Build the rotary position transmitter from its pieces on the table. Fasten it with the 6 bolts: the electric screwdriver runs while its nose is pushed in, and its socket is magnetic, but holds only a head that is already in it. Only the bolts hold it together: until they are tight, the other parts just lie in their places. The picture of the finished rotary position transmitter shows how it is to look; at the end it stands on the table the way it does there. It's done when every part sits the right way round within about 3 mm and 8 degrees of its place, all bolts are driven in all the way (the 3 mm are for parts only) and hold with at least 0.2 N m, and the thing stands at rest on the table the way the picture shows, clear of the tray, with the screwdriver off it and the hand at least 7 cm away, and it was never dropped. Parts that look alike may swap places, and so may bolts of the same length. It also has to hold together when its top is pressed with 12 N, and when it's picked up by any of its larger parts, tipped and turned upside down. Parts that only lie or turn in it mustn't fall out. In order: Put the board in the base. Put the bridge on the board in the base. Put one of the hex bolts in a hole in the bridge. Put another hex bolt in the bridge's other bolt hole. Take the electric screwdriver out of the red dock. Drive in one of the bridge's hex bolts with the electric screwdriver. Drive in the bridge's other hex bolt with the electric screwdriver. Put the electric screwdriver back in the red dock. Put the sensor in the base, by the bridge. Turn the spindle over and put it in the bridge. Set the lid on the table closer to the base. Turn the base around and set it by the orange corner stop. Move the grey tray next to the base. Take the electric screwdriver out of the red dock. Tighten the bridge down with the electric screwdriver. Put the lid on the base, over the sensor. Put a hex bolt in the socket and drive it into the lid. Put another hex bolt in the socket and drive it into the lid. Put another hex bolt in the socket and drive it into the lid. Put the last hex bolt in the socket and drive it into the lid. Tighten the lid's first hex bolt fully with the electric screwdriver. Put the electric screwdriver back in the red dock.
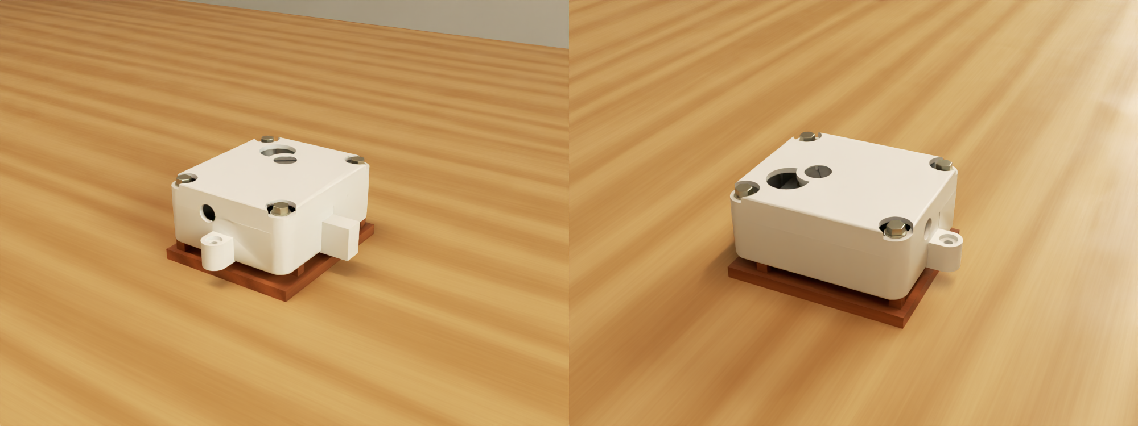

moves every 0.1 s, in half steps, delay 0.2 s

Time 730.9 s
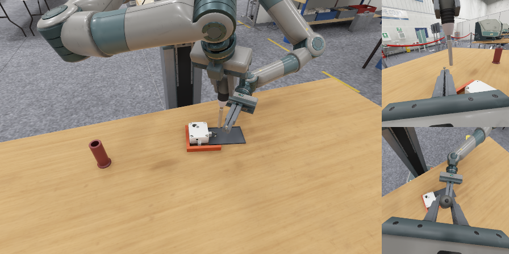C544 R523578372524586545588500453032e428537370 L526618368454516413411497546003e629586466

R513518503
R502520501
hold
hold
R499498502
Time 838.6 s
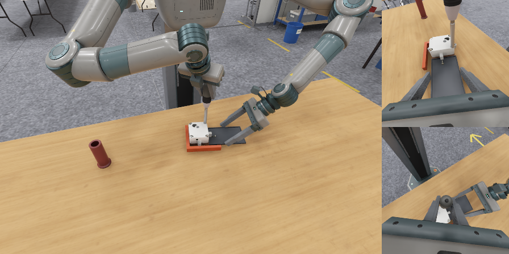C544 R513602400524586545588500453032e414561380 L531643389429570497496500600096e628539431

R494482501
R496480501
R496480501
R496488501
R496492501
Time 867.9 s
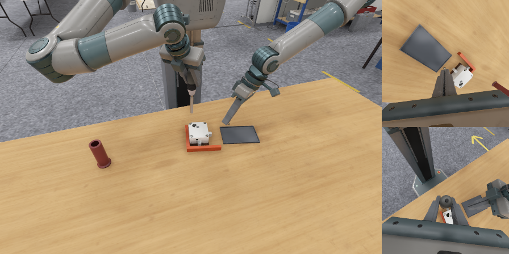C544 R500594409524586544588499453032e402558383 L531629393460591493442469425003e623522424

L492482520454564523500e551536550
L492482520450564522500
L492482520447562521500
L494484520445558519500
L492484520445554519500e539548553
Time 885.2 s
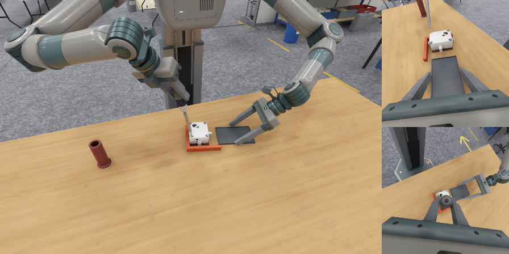C544 R490595386545583533585471456032e382556395 L540643389429570498496499600096e636570457

L467498501
L478496501
hold
hold
hold
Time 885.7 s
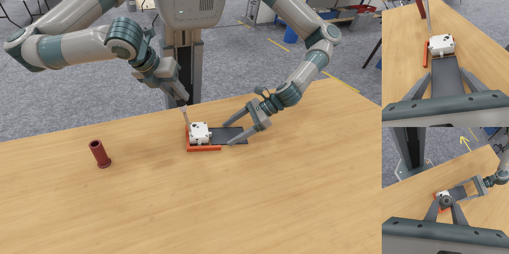C544 R489595386545583533585471456032e382556395 L533643389429570498497500600096e633571453

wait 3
L495496503
L490496502
L486496501
L484496502
L484496502
L486496501
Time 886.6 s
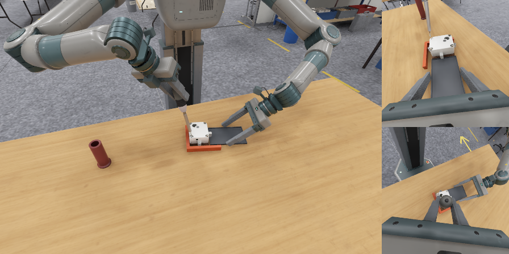C544 R489595386545583533585471456032e382556395 L532643389428570498497500600096e633571453

L486496501
L484496502
L482496502
hold
L480496501
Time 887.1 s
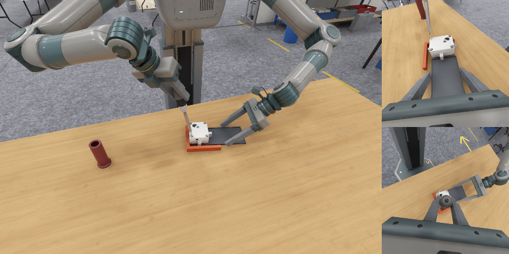C544 R490595386545583533585471456032e382556395 L531643389429570498496499600096e632571452

hold
L478496501
hold
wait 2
L476496502
hold
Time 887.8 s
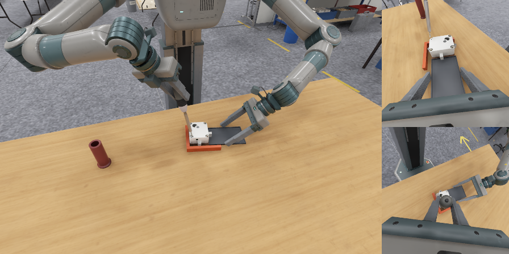C544 R490595386545583533585472456032e382556395 L531643389429571498496499600096e632571452

hold
L478496501
hold
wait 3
Le478550520
L478496501
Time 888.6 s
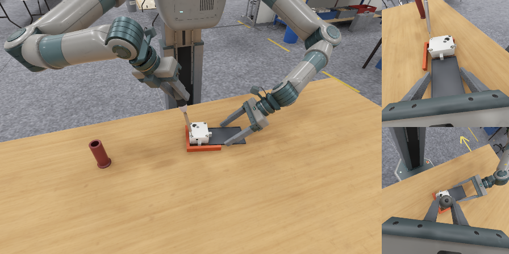C544 R490595386545583533585472456032e382556395 L531643389429571498496499600096e632571452

hold
hold
hold
L478496501
hold
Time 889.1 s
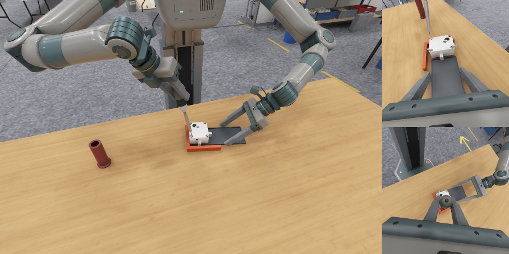C544 R490595386545583533585472456032e382556395 L531643389430571498497499600096e630576454

hold
hold
hold
L476496502
hold
hold
hold
L478496501
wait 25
R496498501
R496502501
R496504499
R496504499502500500500
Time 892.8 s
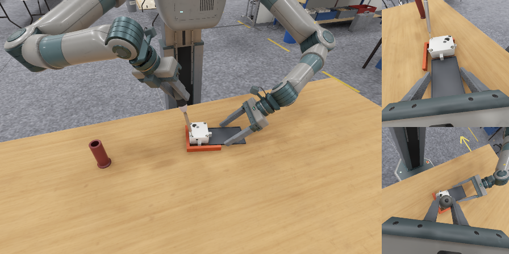C544 R490595386545583533585472456032e382556395 L530643389430571498496499600096e630576454

R496504499
hold
R496504501
R498504500
R498504500
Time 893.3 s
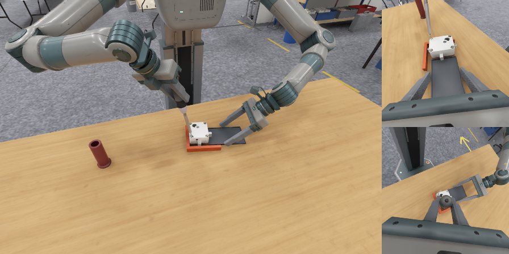C544 R490596386545583534585472455032e382557395 L530643389430571498496499600096e630576454

R496502501
R494502501
R493500504
R493500504
R493500504 L476496502
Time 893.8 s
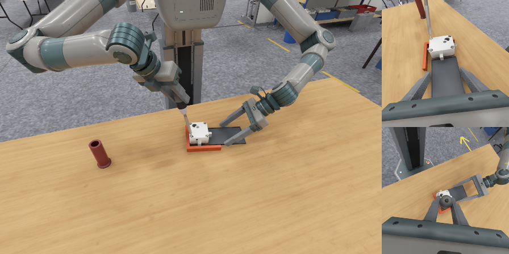C544 R490597386545583534585472455032e382557395 L530643389430571498496499600096e630576454

R493500504
hold
R496498501502502501500
R503494497504502507500
R513492493508500515500
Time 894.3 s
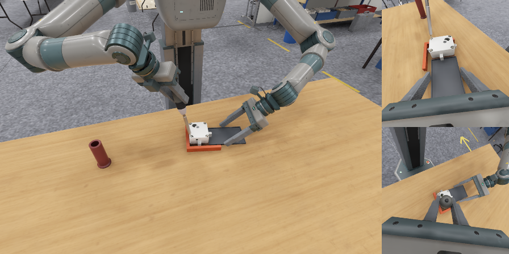C544 R489598386545583534585472455032e381557396 L530643389430571498496499600096e630576454

R518490490508500519500
R523492486511500520500
R523494486511500520500
R525494486511500520500
R523496486508500519500
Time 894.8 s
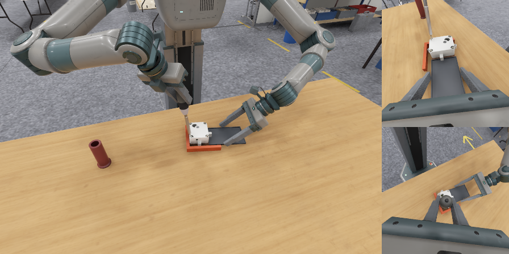C544 R492597385539584537587481454032e389557390 L530643389430571498496499600096e630576454

R522498489508500517500 L476496502
R516500490505500513500
R511500493
R505500497501500504500
hold
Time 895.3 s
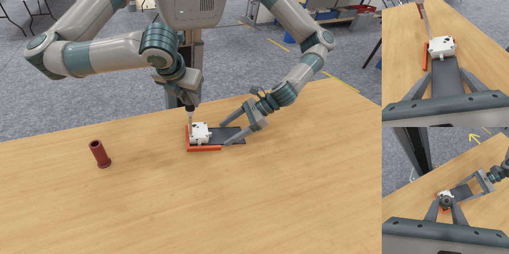C544 R498597381526586544588497453032e402556382 L530643389430571498496499600096e630576454

hold
hold
hold
hold
hold
hold
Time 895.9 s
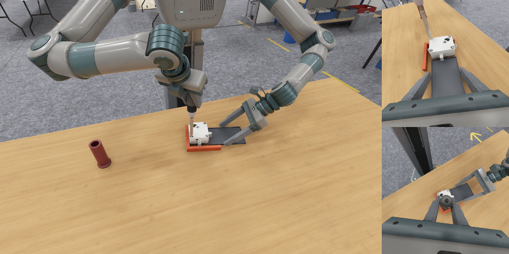C544 R499597381524586545588500453032e405556381 L530643389430571498496499600096e630576454

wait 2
R496502501
R496508501501500498500
R496512501
R496514501
R496514501
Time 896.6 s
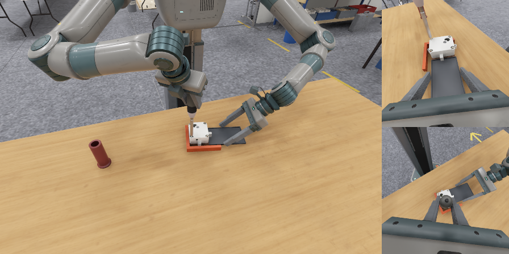C544 R499598381524586545588500453032e405556381 L530643389430571498496499600096e630576454

R496514501
R496518501
hold
R499510502
hold
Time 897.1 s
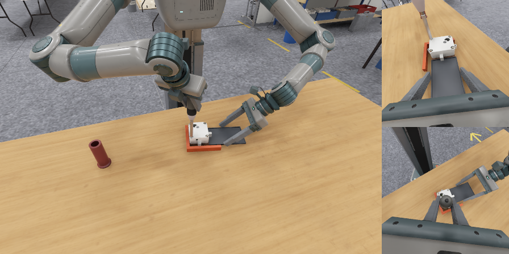C544 R499600381524586545588500453032e405558382 L530643389430571498496499600096e630576454

hold
hold
hold
hold
R497510503
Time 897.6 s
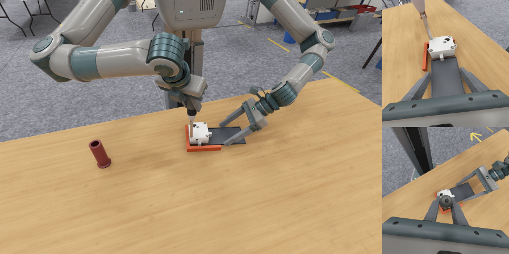C544 R499600381524586545588500453032e405558382 L530643389430571498496499600096e630576454

hold
hold
hold
hold
hold
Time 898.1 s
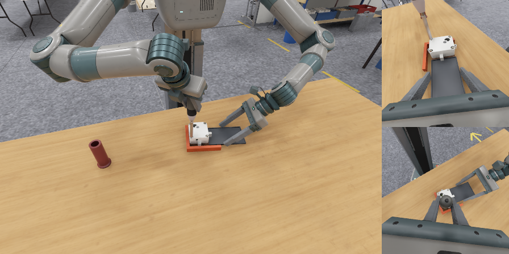C544 R499601381524586545588500453032e405558382 L530643389430571498496499600096e630576454

R497510503
hold
hold
R499510502
hold
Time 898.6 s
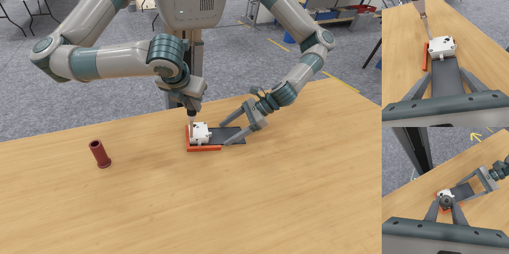C544 R499601381524586545588500453032e405558382 L530643389430571498496499600096e630576454

R499510502
hold
R497510503
hold
R497510503
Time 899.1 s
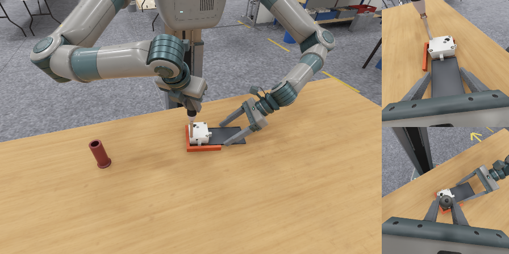C544 R499601381524586545588500453032e405558382 L530643389430571498496499600096e630576454

hold
hold
hold
R499510502
hold
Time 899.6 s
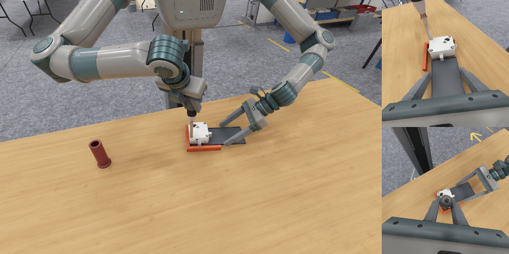C544 R499601381524586545588500453032e405558382 L530643389430571498496499600096e630576454

R497510503
R497510503
hold
hold
R499510502
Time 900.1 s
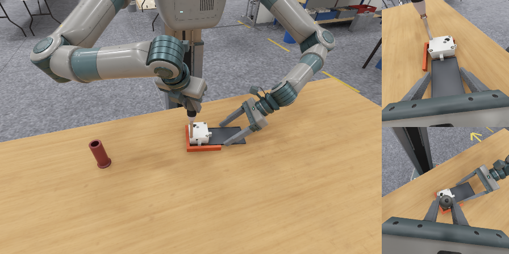C544 R499602381524586545588500453032e405558382 L530643389430571498496499600096e630576454

hold
R499510502
R497510503
hold
hold
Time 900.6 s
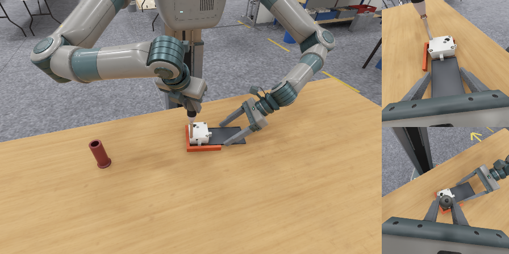C544 R499602381524586545589500454032e405558382 L530643389430571498496499600096e630576454

hold
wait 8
Re500496498
hold
R499506502
R499494502
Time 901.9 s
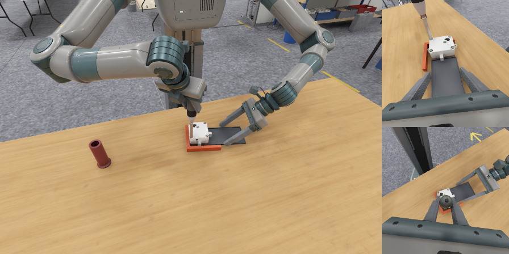C544 R499602381524586545589500453032e405558382 L530643389430571498496499600096e630576454

R496486501
R497482503
R497482503
R499478502
R499480502
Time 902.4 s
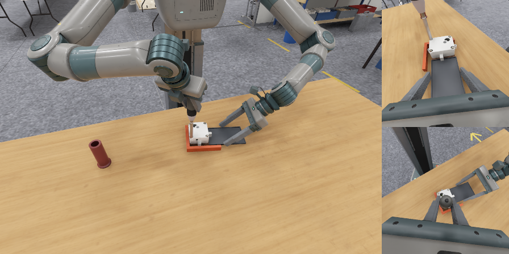C544 R499601381524586545589500453032e404556382 L530643389430571498496499600096e630576454

R496490501500500500500
hold
L476496502
hold
hold
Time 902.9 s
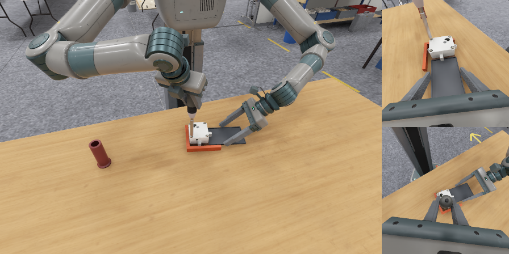C544 R499598381524586545588499453032e404555381 L530643389430571498496499600096e630576454

hold
hold
hold
hold
hold
hold
hold
hold
hold
hold
hold
hold
hold
hold
hold
hold
R496496501
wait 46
R502496501
R513492503
R532490505
R546492506
R555494506
R554496504
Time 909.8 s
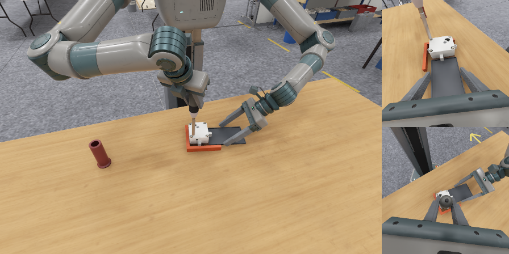C544 R501597381524586545588499453032e406555380 L530643389430571498496499600096e630576454

R546498504
R533504502
R519506502 L476496502
hold
hold
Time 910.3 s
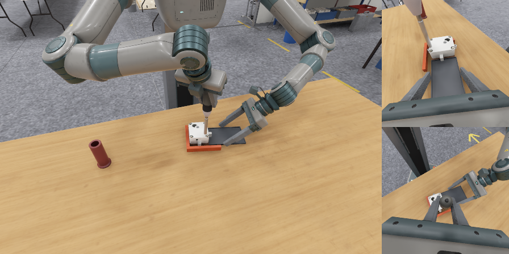C544 R513597382524586545588500453032e416556377 L530643389429571498496499600096e630576454

hold
hold
R496496501
hold
hold
hold
R496498501500500500500
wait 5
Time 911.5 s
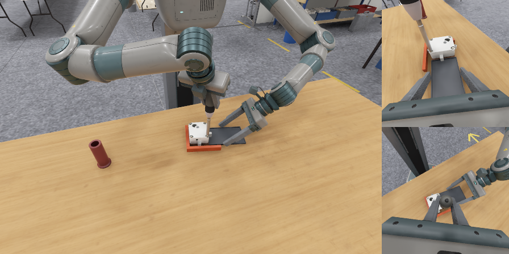C544 R514598382524586545588500453032e418556377 L529643389430571498496499600096e630576454

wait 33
R494504501
R494508499
R494514499
R496514499
R496516501
R496516501
R494518501
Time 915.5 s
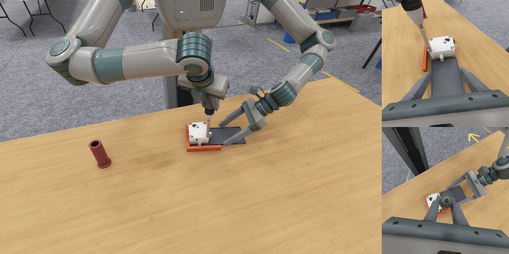C544 R514600381524586545588500453032e418558378 L529643389430571498496499600096e630576454

hold
hold
hold
hold
hold
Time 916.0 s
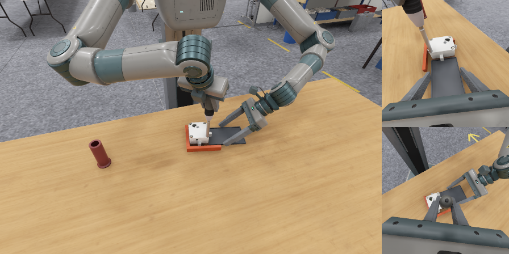C544 R514601381524586546588499453032e418558378 L529643389430571498496499600096e630576454

hold
R497512503
hold
hold
hold
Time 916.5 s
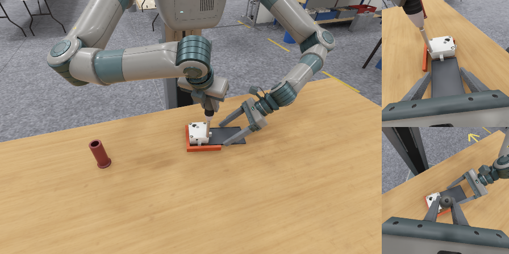C544 R514602381524586546588500453032e418558378 L529643389430571498496499600096e630577454

hold
hold
R495512503
hold
hold
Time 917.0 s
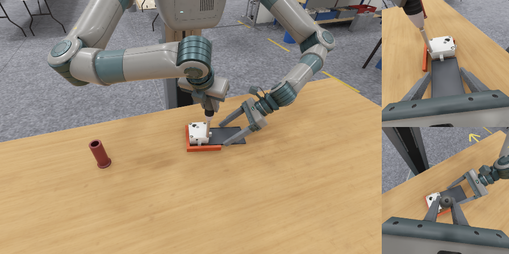C544 R514602381524586546589500454032e418558378 L529643389430571498496499600096e630577454

hold
hold
hold
hold
hold
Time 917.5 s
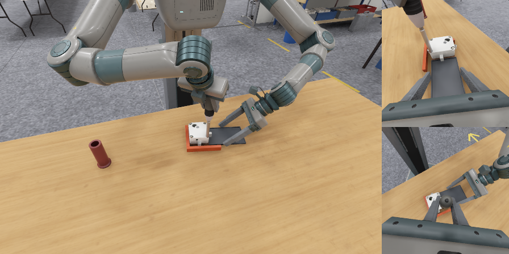C544 R514602381524586545588499453032e418558378 L529643389430571498496499600096e630577454

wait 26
Re499486496
hold
R497510503
R497500503
R496490501
R496482501
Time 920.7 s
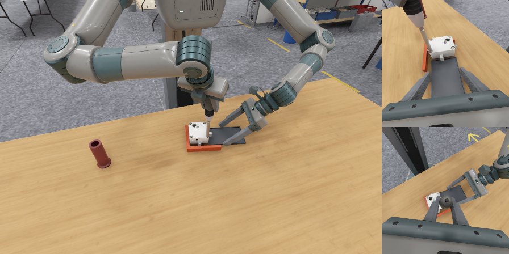C544 R514602381524586545588499453032e417556377 L529643389430571498496499600096e629576454

R496482501
R495480503
R495478503
hold
R497492503500500500500
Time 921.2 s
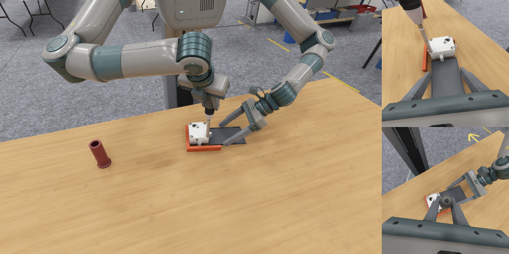C544 R514599381524586545588500453032e417555377 L529643389429571498496499600096e630576454

L476496502
hold
R496496501
hold
hold
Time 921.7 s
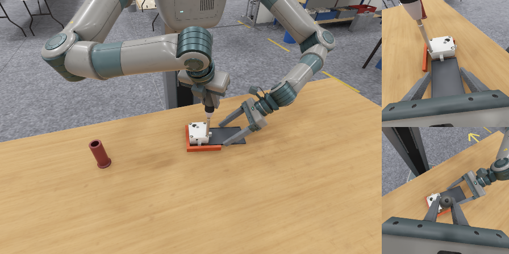C544 R514598382524586545588500453032e417554376 L529643389430571498496499600096e630576454

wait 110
R496492501 L495496503
R496484501 L517496504
R497470503 L536496506
R497454505 L552496504
R490436502 L560496502
R477422497500504502500 L560494502
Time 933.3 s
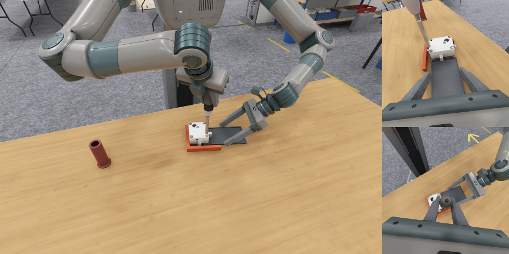C544 R513595381524586545588500453032e417553376 L531643389428569498497499600096e630577455

R448420488499508502500 L554494502
R417430478499516502500 L546494502498500499514
R391444474497522503500 L529494501
R378458471497528503500 L515496503500500498500
R374468470497532503500
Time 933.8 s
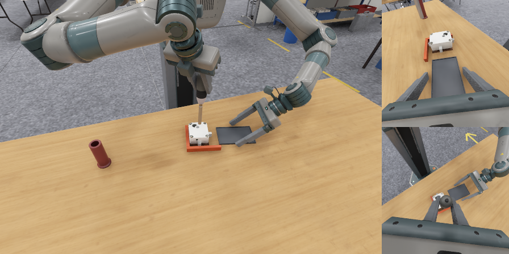C544 R504581379526587543585500448032e411545376 L542642389427569498497500600110e635575460

R374476470499534502500
R376478469498534500500 L502490501
R380482469498534500500 L507478503
R380480470498534500500 L511458504
R380482470500534500500 L515442505
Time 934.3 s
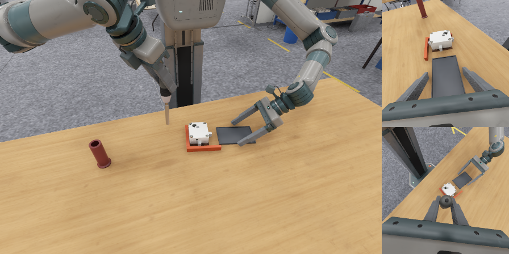C544 R478575372534588534571500429032e385539387 L543642389428569498497500600110e636574461

R378480471500534500500 L517430504
R376480469500534500500 L519424504
R376478469501534498500 L519424504
R379480473501534498500 L519432504
R385486475501532498500 L515450503
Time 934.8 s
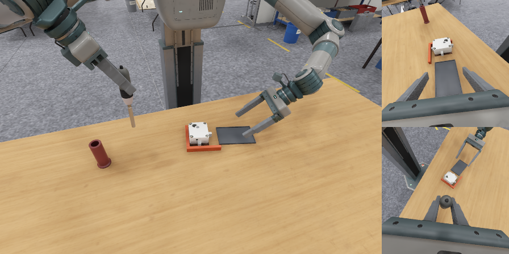C544 R452572365542588524551499414032e364533403 L546629389428569498497500600110e640569462

R394492477501526498500
R405502479501520498500 L505488503
R415514481501514498500
R435524484500510500500
R455534490
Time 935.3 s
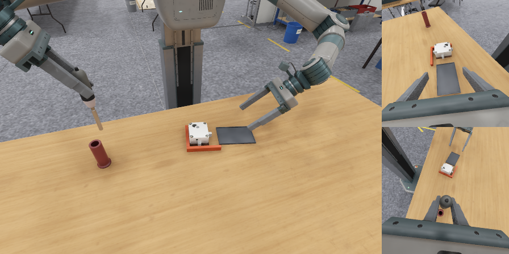C544 R428571359548586516532500405032e352526419 L549621390428569498497500600110e643564462

R477536497
R490536502
R499524502
hold
R501500504
